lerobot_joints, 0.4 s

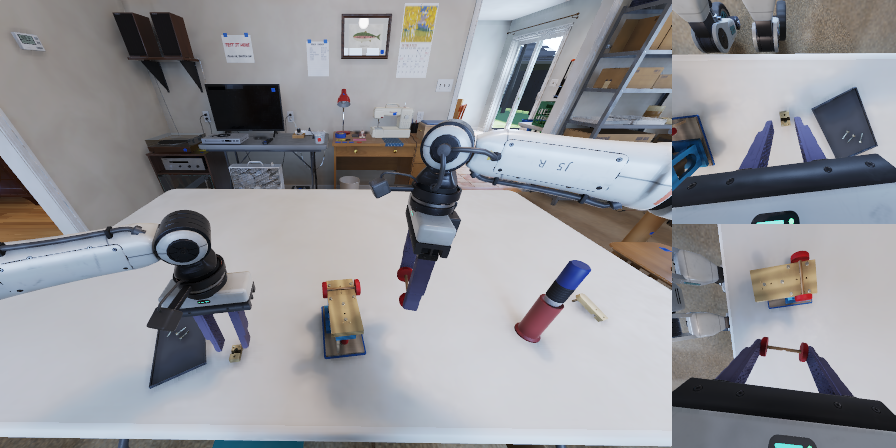R joints 107 35 -96 96 -73 91 -20, 459 -139 159, -4 4 -100, 98 -17 -5, 81. L joints 90 51 -94 115 89 -87 72, 410 208 49, 0 0 -100, -13 99 0, 39. Torso joints 261. Base. Camera 159 0 491, 84 0 -54, 0 -100 0
{"right_j1.pos": 106.6, "right_j2.pos": 34.7, "right_j3.pos": -95.8, "right_j4.pos": 95.5, "right_j5.pos": -72.8, "right_j6.pos": 91.4, "right_j7.pos": -19.6, "right_grip.pos": 63, "left_j1.pos": 90.4, "left_j2.pos": 50.8, "left_j3.pos": -94.0, "left_j4.pos": 114.8, "left_j5.pos": 88.7, "left_j6.pos": -86.5, "left_j7.pos": 71.5, "left_grip.pos": 31, "t1.pos": 261.1, "forward.pos": 0.0, "left.pos": 0.0, "turn_left.pos": 0.0}

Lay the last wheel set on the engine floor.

{"right_j1.pos": 112.4, "right_j2.pos": 28.4, "right_j3.pos": -97.3, "right_j4.pos": 94.1, "right_j5.pos": -68.1, "right_j6.pos": 91.7, "right_j7.pos": 16.8, "right_grip.pos": 56, "left_j1.pos": 90.5, "left_j2.pos": 50.8, "left_j3.pos": -93.9, "left_j4.pos": 114.9, "left_j5.pos": 88.8, "left_j6.pos": -86.6, "left_j7.pos": 71.6, "left_grip.pos": 31, "t1.pos": 260.0, "forward.pos": -0.1, "left.pos": 0.0, "turn_left.pos": 0.0}
